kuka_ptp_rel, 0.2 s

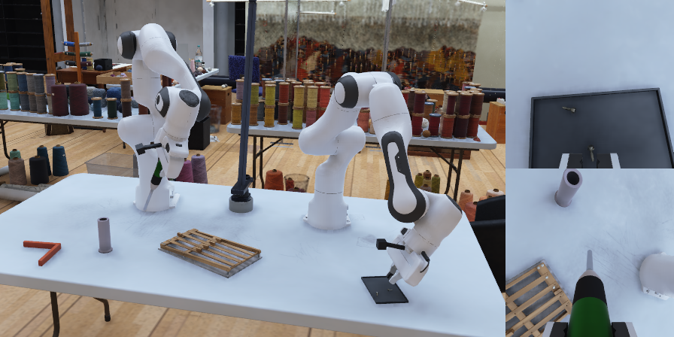R joints 37 -10 -2 136 -16 77 -86, 409 -179 283, -15 -42 -89, -77 -52 37, 32. L joints -26 32 -7 119 47 53 34, 538 586 50, 13 -54 -83, -97 -23 0, 11. Camera 1976 465 808, -93 -20 -30, -21 98 2

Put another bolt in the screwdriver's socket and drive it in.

R: GRIP(0.3)
L: PTP_REL {A1 4.28, A2 -1.88, A3 -1.85, A4 2.90, A5 -3.47, A6 -7.23, A7 4.07}
